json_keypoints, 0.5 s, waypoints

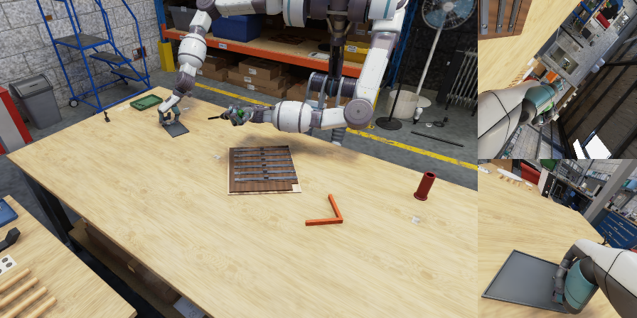R 503 -712 1, 5 4 -100, 75 -66 1, 0, tips 24 49 133, 28 65 135, 9 54 84. L 632 -250 299, 43 -25 87, -90 -9 42, 0, tips 85 -117 98, 31 -58 101, 7 -49 89. Base. Camera 1591 313 844, -70 -39 -60, -47 88 -3
{"right": {"points": [497.0, -717.3, 120.9, 495.9, -705.5, 1.0, 510.9, -718.8, 1.3], "thumb": [24.2, 48.6, 133.0], "index": [28.1, 64.6, 135.0], "middle": [8.9, 54.5, 83.6]}, "left": {"points": [580.0, -220.4, 194.5, 622.5, -251.3, 302.8, 640.6, -249.5, 294.4], "thumb": [85.1, -117.0, 98.5], "index": [31.2, -57.8, 101.4], "middle": [7.3, -49.3, 89.4]}, "base": [0.0, 0.0, 0.000]}

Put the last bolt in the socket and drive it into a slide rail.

{"right": {"points": [496.2, -717.6, 135.5, 495.0, -705.7, 15.7, 509.9, -719.0, 15.9], "thumb": [24.8, 50.5, 132.5], "index": [28.6, 62.9, 134.6], "middle": [8.8, 54.5, 83.8]}, "left": {"points": [579.9, -221.1, 195.5, 622.8, -251.6, 303.8, 640.9, -249.9, 295.3], "thumb": [83.2, -117.9, 98.7], "index": [31.2, -57.3, 97.7], "middle": [7.6, -50.9, 85.1]}, "base": [-0.1, 0.0, 0.000]}
